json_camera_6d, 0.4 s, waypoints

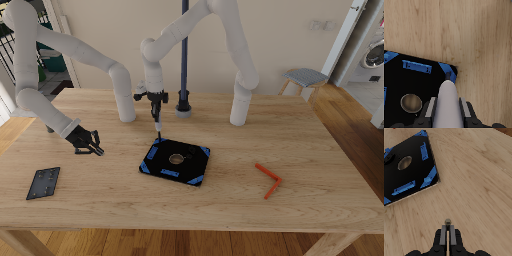R -402 99 905, 60 65 46, -49 76 -43, 3. L -162 -58 990, -4 76 65, 4 -65 76, 30. Camera 783, 4 -77 -64
{"right": {"position": [-0.402, 0.099, 0.905], "rotation": [0.630, -0.033, -0.776, -0.489, 0.760, -0.429], "gripper": 0.003}, "left": {"position": [-0.162, -0.058, 0.990], "rotation": [-0.999, -0.051, 0.006, 0.038, -0.646, 0.762], "gripper": 0.030}}

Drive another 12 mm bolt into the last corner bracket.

{"right": {"position": [-0.373, 0.085, 0.918], "rotation": [0.681, -0.312, -0.663, -0.269, 0.735, -0.623], "gripper": 0.000}, "left": {"position": [-0.163, -0.052, 0.994], "rotation": [-0.999, -0.053, 0.005, 0.038, -0.644, 0.764], "gripper": 0.000}}
